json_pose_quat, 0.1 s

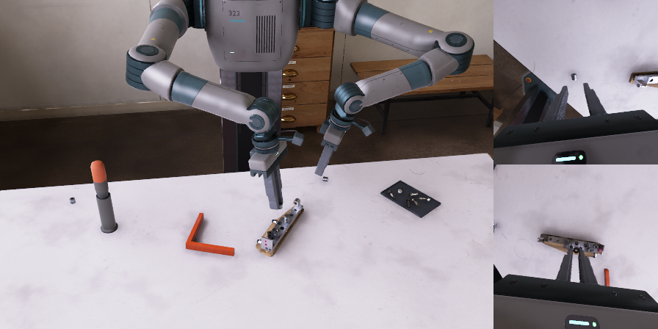R 677 53 110, 7 15 -99, 89 -46 -1, 15. L 433 208 51, -10 -23 -97, 92 -39 0, 40. Base. Camera 1829 -33 1032, -82 1 -57, 1 100 -1
{"right": {"position": [0.677, 0.053, 0.110], "rotation": [0.047, -0.852, -0.517, -0.069], "gripper": 0.015}, "left": {"position": [0.433, 0.208, 0.051], "rotation": [0.068, 0.828, 0.547, -0.104], "gripper": 0.040}, "base": [0.000, 0.000, 0.000]}

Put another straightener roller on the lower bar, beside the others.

{"right": {"position": [0.681, 0.062, 0.072], "rotation": [0.044, -0.856, -0.509, -0.072], "gripper": 0.013}, "left": {"rotation": [0.067, 0.828, 0.546, -0.104]}}
